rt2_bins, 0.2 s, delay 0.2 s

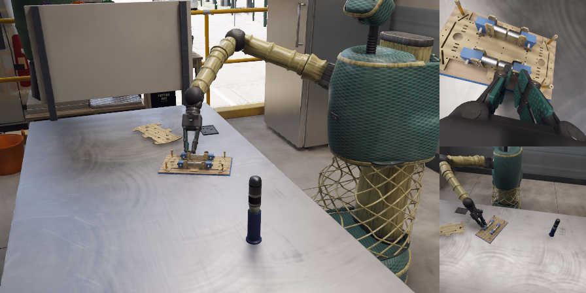R 851 -82 42, 26 51 -82, 90 -43 2, 17. Base. Camera 1288 1496 750, -31 -86 -39, -94 34 -1

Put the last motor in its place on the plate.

0 128 128 128 128 128 128 169 128 128 128
